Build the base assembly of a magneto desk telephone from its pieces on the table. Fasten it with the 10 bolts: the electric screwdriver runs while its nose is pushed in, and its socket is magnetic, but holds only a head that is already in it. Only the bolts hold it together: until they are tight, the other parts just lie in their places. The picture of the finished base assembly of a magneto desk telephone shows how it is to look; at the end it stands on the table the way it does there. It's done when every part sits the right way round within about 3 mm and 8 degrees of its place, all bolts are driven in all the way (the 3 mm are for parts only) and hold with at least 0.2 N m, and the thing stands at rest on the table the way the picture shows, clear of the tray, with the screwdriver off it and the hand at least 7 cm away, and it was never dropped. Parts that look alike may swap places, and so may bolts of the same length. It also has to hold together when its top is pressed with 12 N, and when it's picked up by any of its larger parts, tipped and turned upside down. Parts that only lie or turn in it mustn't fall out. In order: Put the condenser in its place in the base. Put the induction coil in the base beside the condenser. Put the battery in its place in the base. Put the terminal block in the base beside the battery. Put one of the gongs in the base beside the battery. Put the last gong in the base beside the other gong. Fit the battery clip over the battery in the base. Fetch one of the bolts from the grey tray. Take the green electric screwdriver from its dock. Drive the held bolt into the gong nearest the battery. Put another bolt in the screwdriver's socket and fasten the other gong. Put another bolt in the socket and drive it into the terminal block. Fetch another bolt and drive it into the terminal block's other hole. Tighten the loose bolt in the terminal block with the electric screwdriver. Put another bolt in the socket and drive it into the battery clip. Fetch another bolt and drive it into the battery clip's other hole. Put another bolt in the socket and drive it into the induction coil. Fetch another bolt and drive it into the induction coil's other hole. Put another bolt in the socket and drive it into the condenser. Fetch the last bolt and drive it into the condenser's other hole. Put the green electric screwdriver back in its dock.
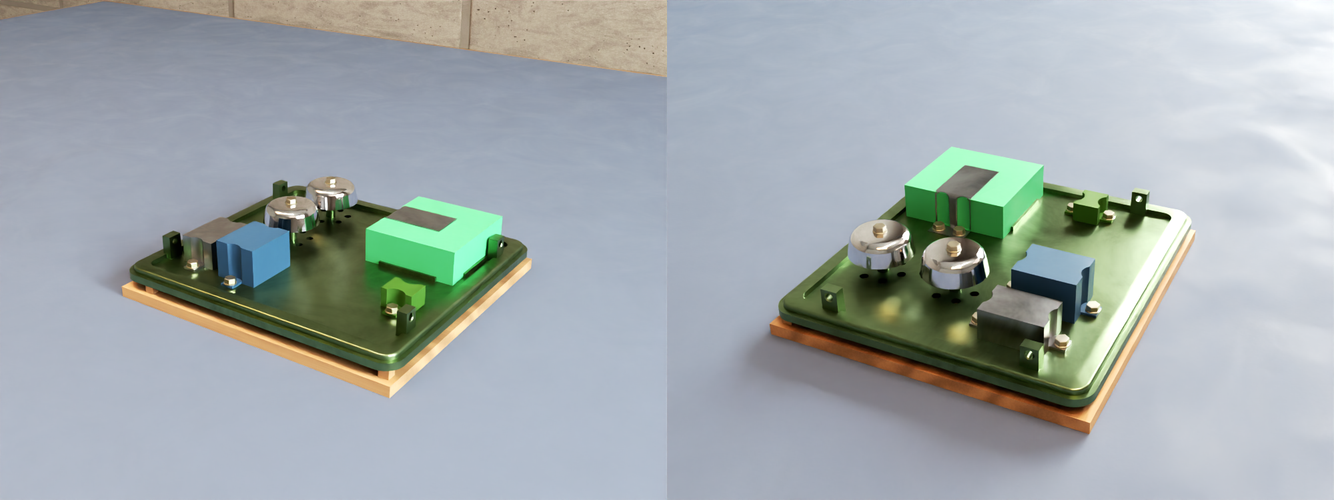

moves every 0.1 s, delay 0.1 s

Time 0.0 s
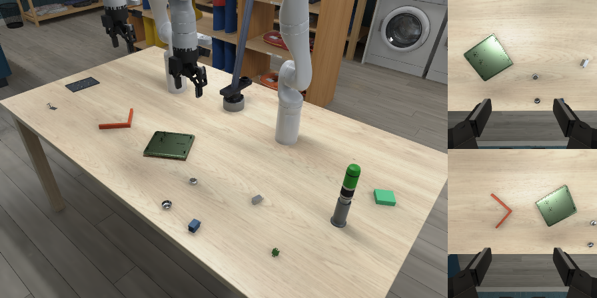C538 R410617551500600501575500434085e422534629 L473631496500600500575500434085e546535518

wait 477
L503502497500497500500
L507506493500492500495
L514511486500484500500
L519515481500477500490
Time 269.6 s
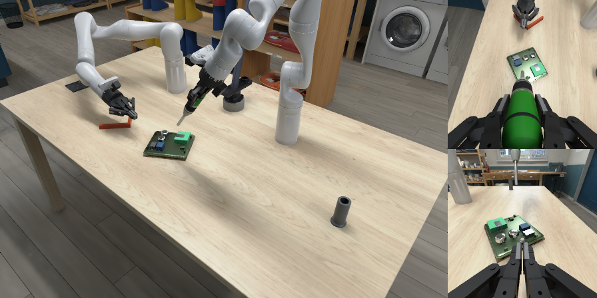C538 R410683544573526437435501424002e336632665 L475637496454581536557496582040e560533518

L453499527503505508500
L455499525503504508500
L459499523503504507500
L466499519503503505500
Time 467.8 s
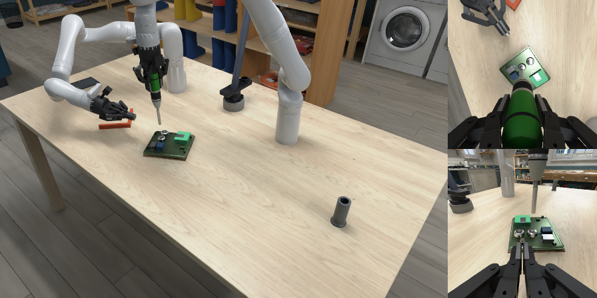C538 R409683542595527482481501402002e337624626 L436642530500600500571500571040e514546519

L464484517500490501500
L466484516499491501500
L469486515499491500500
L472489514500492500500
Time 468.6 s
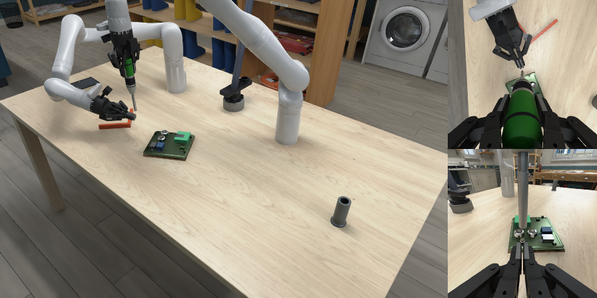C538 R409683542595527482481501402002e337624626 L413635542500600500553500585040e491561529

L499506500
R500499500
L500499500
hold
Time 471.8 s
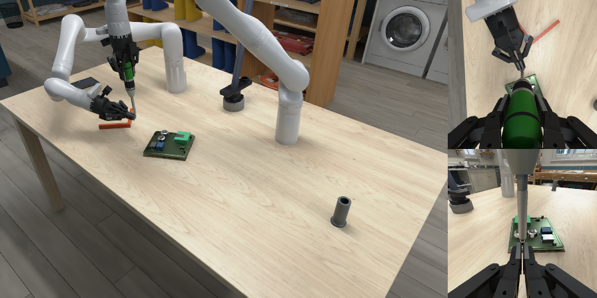C538 R409682542595527482481501402002e337624626 L412638542500600500552500585040e490563529

L500500500
L500500500
L500501500500497500500
L500501500500494500500
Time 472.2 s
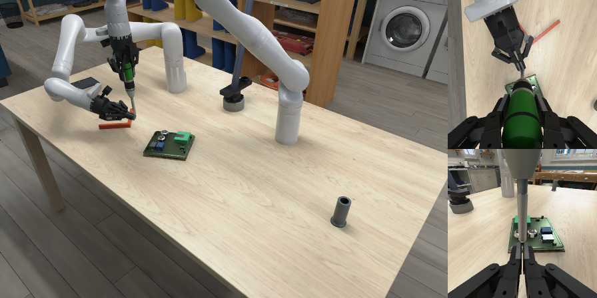C538 R409682542595526482481501402002e337624626 L412639542500600500552500585040e490563529

L500501500500500500500
L501500500500509500500
L500500499500509500500
L500499500500500500500
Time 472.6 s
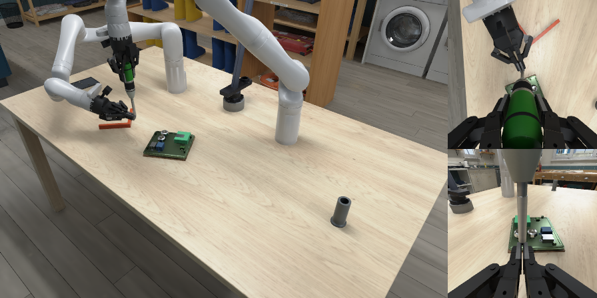C538 R409682542595527482481501402002e337624626 L412639542500600500555500583040e490563529

L500500500500495500500
hold
hold
L500499500
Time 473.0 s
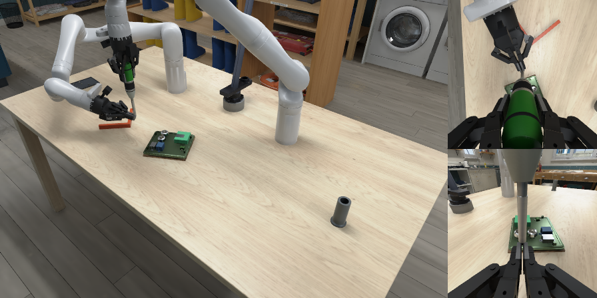C538 R409683542595527482481501402002e337624626 L412639542500600500552500585040e490563529

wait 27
R500500500500500500514
R500500500500500500503
R498500501 L500498500
R491497502 L501493500
R482495506501501500500 L505490499
R471496514503502503500 L515493495
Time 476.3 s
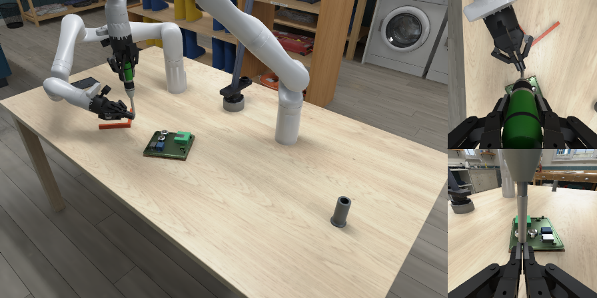C538 R408682542595526482481501402002e337624626 L412639542499600500553500585040e491562529

R464499524506504507500 L523501493
R466500534509506510500 L528508493
R467504541511508513500 L531507492
R467506544512509514500 L534509491
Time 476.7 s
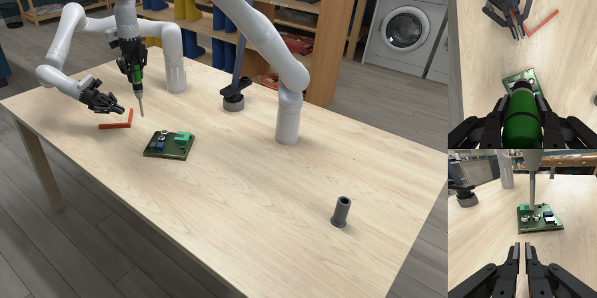C538 R393681554590538478473508404008e338614636 L422640539500600500553500585040e498556527

R468506544513508514500 L536511491
R466505545513508515500 L539512491
R466504544513508515500 L540512491
R466504544513508514500e521461523 L537513491
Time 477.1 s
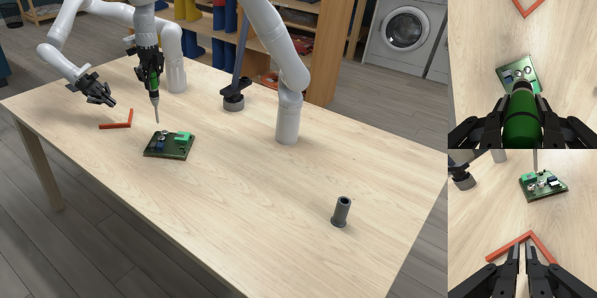C538 R379684572577560477459518411008e343595651 L437645535499600500553500585040e511547524

R467506544513508514500 L531515492
R467505545513508515500 L523517494
R467504545513508515500 L514518496
R467504545513509514500 L506518498
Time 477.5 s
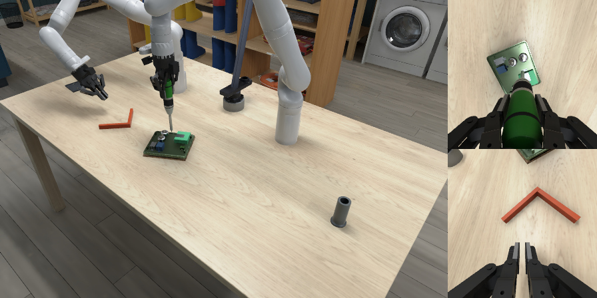C538 R366686591560578481444524421008e352579659 L449653533499600500553500585040e521542523

R467504545513509514500 L502517499
R467504545513508515500 L500513499
R465505544513508515500 L500508500
R466505544513508514500
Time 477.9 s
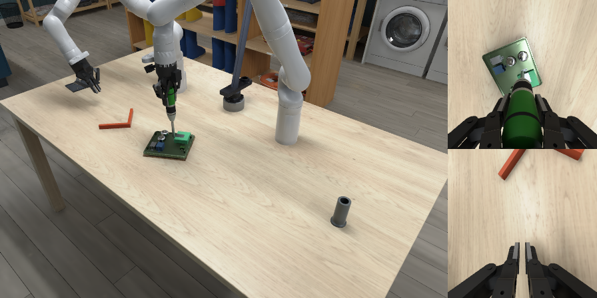C538 R351688610540591491429524433008e362567662 L450659532500600500553500585040e519543522

R466504545513508515500
R467504545513508515500
R467505544513509515500
R467505544513509515500
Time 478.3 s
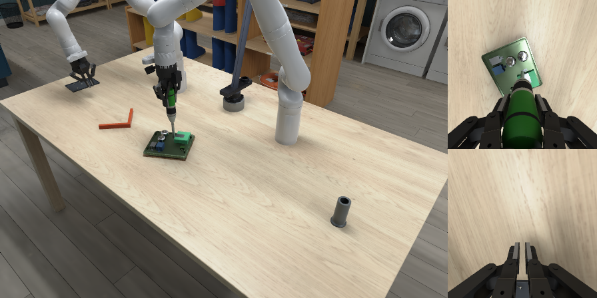C538 R337690629521598504417520447008e369560660 L450660532500600500553500585040e519543522

R467504543513508515500
R467503544513508514500
R467503543513508514500
R469504541512507514500
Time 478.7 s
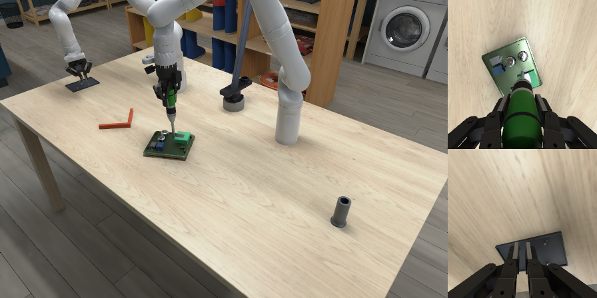C538 R325692646504598519409512460008e371557656 L450660532500600500553500585040e519543522

R474508534511506512500e493505485
R482515523508504508500
R490519511504502505500
R496518505
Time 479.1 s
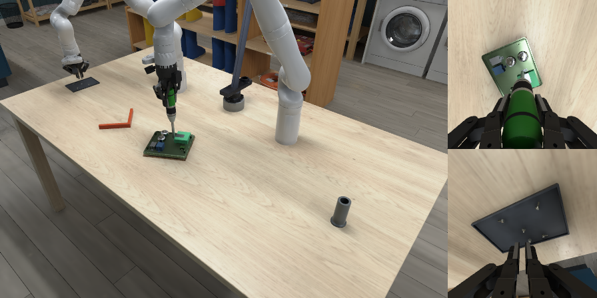C538 R313696661491594534405502470008e368559651 L450660532500600500553500585040e519543522

R499513501501500501500
hold
hold
R500500499
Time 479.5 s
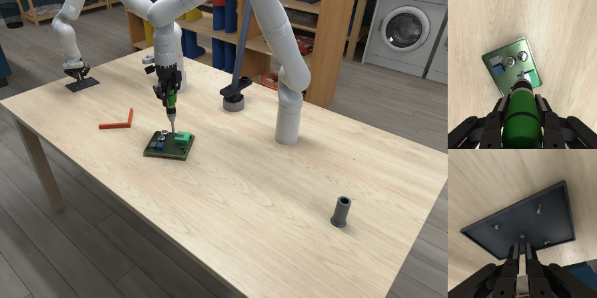C538 R313700662490593535404501471008e365562649 L450660532500600500553500585040e519543522

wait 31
L500499500
R500501500
L501500500
R500503500
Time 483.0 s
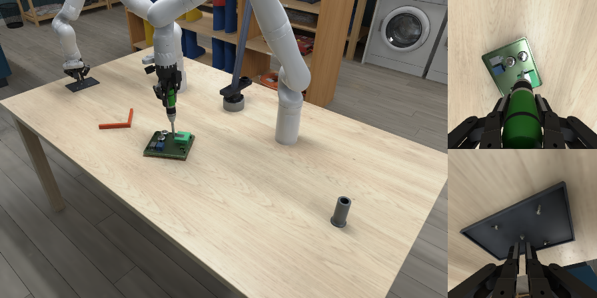C538 R313700662490593535404501471008e365562648 L450660532500600500553500585040e519543522

R500504500 L501500500
R500505500 L500500500
R500504500
L500501500
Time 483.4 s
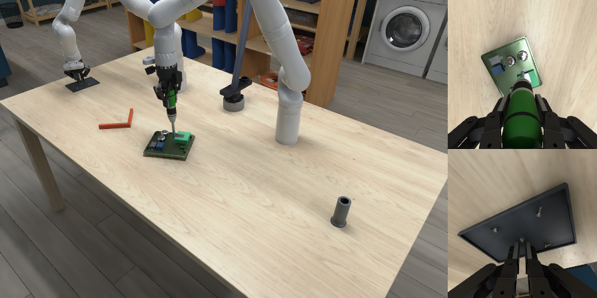C538 R313702662490593535404501471008e364563648 L450661532500600500553500585040e519543522

hold
R500500500
R500500500500500500492 L499499501
hold
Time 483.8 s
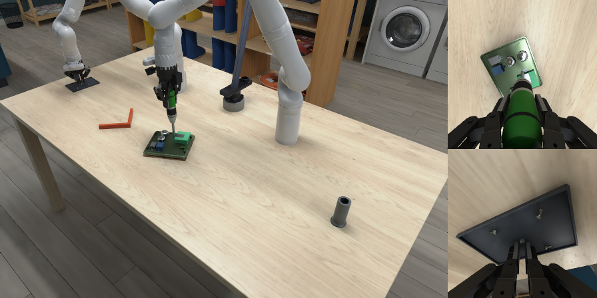C538 R313703662490593535404501471008e364564648 L450661532500600500553500585040e519543522

L500500501
hold
L500501500
hold
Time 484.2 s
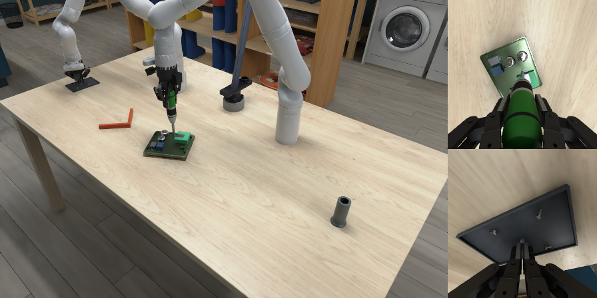C538 R313703662490593535404501471002e364564648 L450662532500600500553500585040e518543522

hold
hold
hold
Re501499490
hold
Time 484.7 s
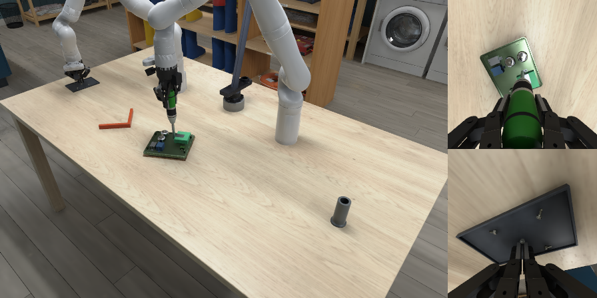C538 R313703662490593535404501471002e364564648 L450662532500600500553500585040e518543522

R500500500
hold
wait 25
L501499499
hold
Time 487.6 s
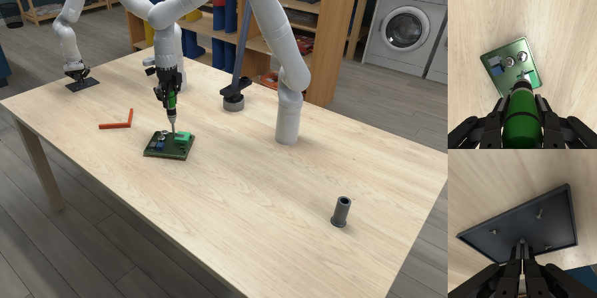C538 R313703662490593535404501471002e364563645 L450662532500600500553500585040e518543522

L501500499
hold
L500500501
L499500502
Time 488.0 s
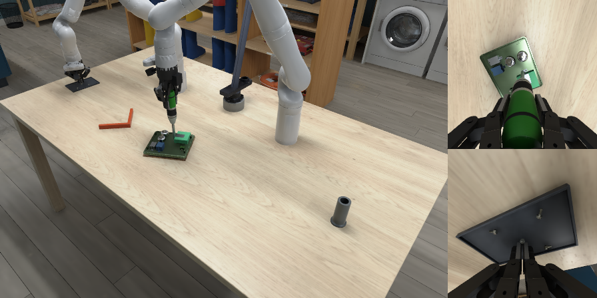C538 R313703662490593535404501471002e364563645 L450662532500600500553500585040e519543521

hold
hold
L501500499
hold
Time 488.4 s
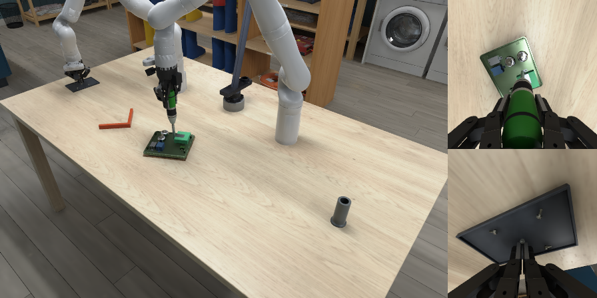C538 R313703662490593535404501471002e364563645 L450662533500600499553500585040e518543522

L501500499
hold
hold
hold
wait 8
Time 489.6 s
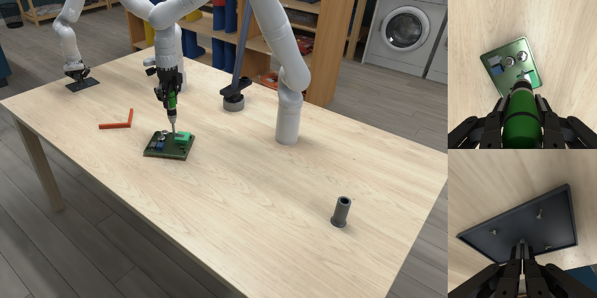C538 R313703662490593535404501471002e364563645 L451662532499600500553500585040e519543522

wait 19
R501497499 L500501500
R502490498 L500503500
R506485491498499499500 L500505500
R515487480494497496500 L500505500
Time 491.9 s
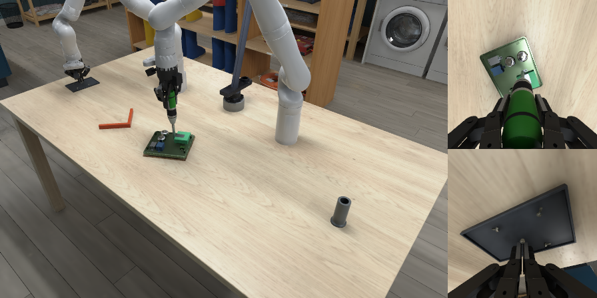C538 R314700661490593534405500470002e365562645 L450662532500600500553500585040e518543522

R525492470492496494500
R531494463490496493500 L501504500
R533494459489495493500
R535494458488495492500
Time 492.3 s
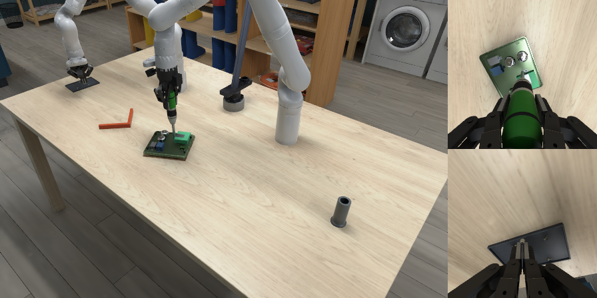C538 R324696648496597522407504465002e371557649 L450663532500600500553500585040e518544521

R535495457488495492500
R534495458488495492500
R534495458488495492500
R535494458487495492500
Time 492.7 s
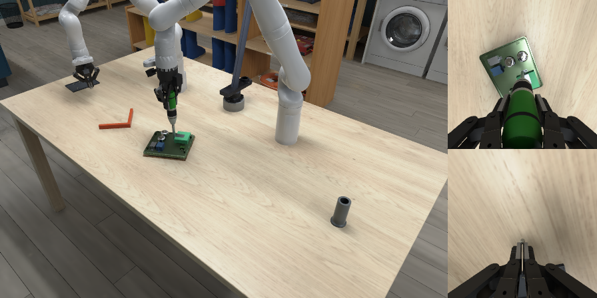C538 R339694630505600506410507456002e375554654 L450663532499600500553500585040e518543521

R535494458487495492500 L500504500
R535494458488495492500
R535495457488494492500
R535495458488495492500
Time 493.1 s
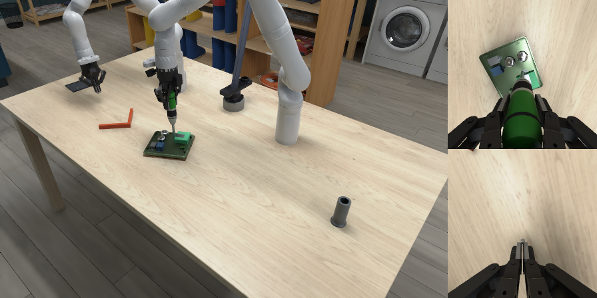C538 R353691612516598490415508448002e377553658 L450663532500600500553500585040e518544521

R534495459488495492500
R534495458488495492500
R534495458488495492500
R535495458487495492500
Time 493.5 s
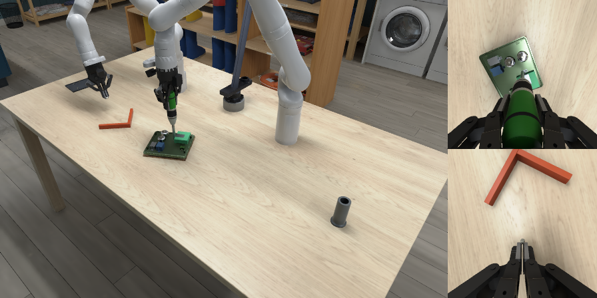C538 R368689595527593476420508441002e374556660 L450663532500600500553500585040e518544521

R534495457487495492500
R534494457488495492500 L501504500
R534494457488494492500
R535494458488494492500
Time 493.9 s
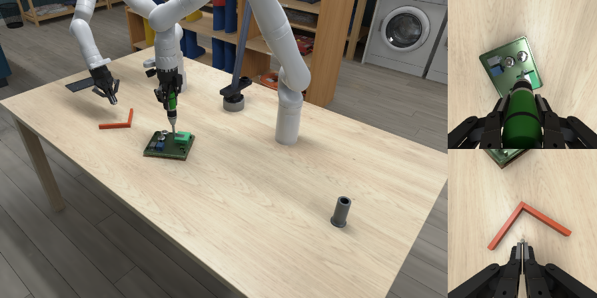C538 R382686577539585464426506433002e366563661 L451664532499600500553500585040e518544521

R535494458488495492500
R535494458488495492500
R533494459488496492500
R531494462489496493500 L500504500
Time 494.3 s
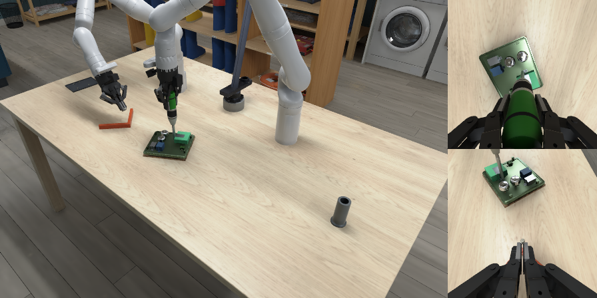C538 R397684560551573454432502427002e356574658 L451663532499600500553500585040e518543521

R527495467490496494500
R522496473492497495500
R517497479494498496500
R512498486496499498500
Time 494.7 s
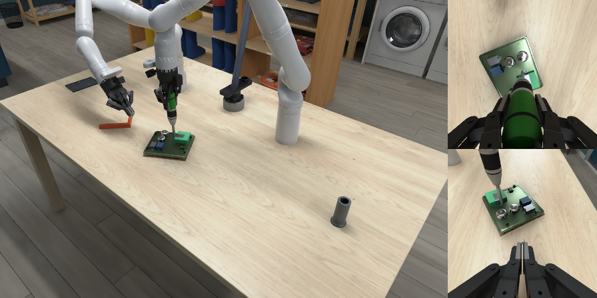C538 R407681547559562449436498423002e347587652 L450664532500600500552500585040e518544521

R506498492497499499500
R502499497
hold
hold
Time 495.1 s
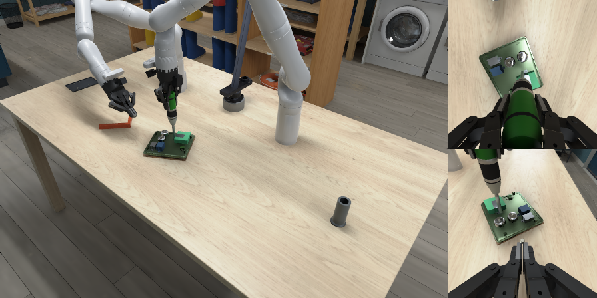C538 R409681544561559447437496423002e345591650 L450664532500600500553500585040e518544521

L500503500
L500501500
L500500500
L501499500
hold
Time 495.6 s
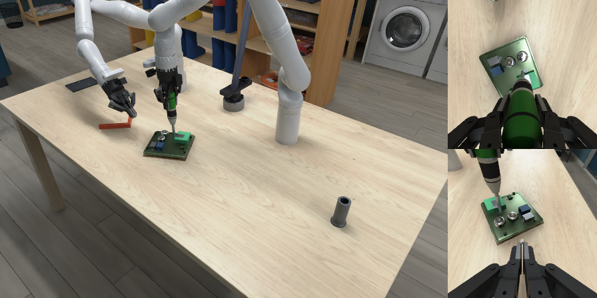C538 R409681544561559447437496423002e345591650 L450663532500600500553500585040e518544521

hold
L500500500
hold
hold
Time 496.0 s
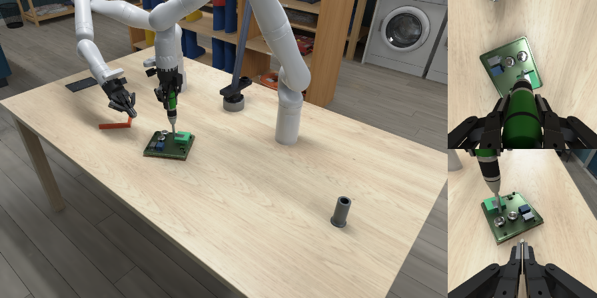C538 R409681544561559447437496423002e345591650 L451663532499600500553500585040e518543521

hold
hold
hold
hold
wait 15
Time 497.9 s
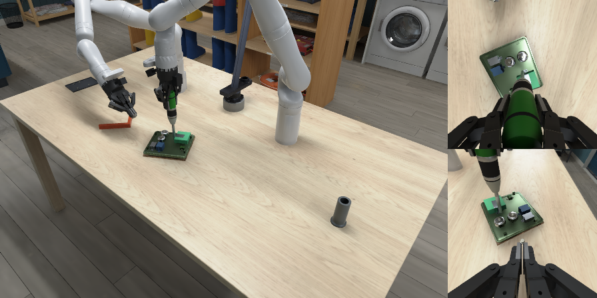C538 R409681544561559447437496423002e345591650 L450663532499600500553500585040e518543521

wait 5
L500500500500498500500
L500500500500496500500
L500499500
L500498500
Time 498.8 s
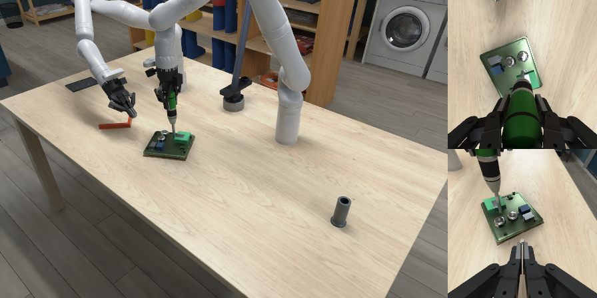C538 R409681544561559447437496423002e345591650 L450663532499600500550500587040e518543522

L500497500500499500500
hold
L500495500
L499493500
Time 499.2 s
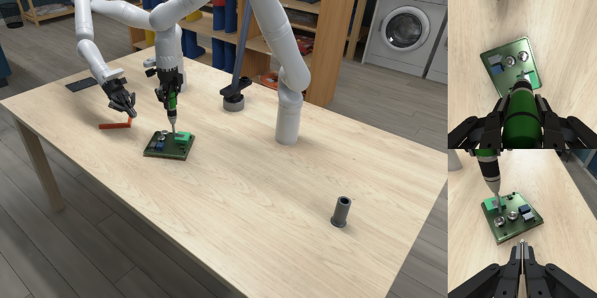C538 R409681544561559447437496423002e345591650 L451663532499600500549500587040e519543522

L499491500
L500491500
L500488500
L500484500
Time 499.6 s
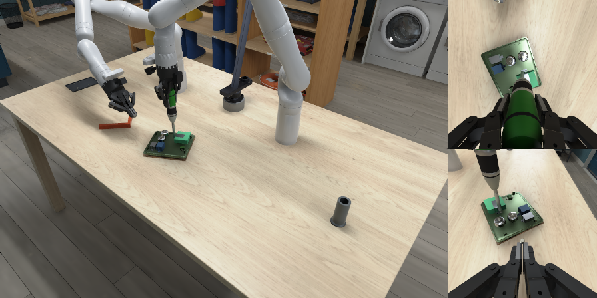C538 R409681544561559447437496423002e345591650 L451660532499600500549500587040e519543522

L500483500
L500484500
L500489500
L499494500
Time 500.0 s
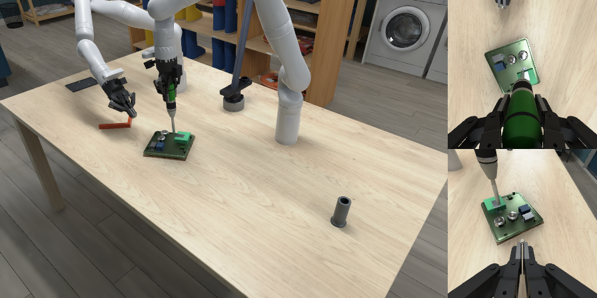C538 R409681544561559447437496423002e345591650 L451654532499600500549500587040e522541523

hold
hold
hold
hold
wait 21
